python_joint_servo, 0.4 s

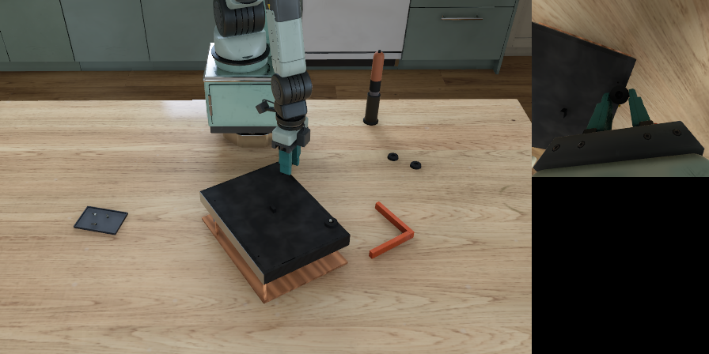R joints -20 35 2 129 -3 16 -36, 338 101 134, 0 0 -100, -87 50 0, 31. Camera 1460 63 1033, -77 -1 -64, -1 100 -1
arm.servo_j([-0.345, 0.607, 0.029, 2.260, -0.060, 0.275, -0.623])
arm.gripper.move(0.031)

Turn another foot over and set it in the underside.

arm.servo_j([-0.337, 0.620, 0.027, 2.271, -0.064, 0.251, -0.628])
arm.gripper.move(0.029)
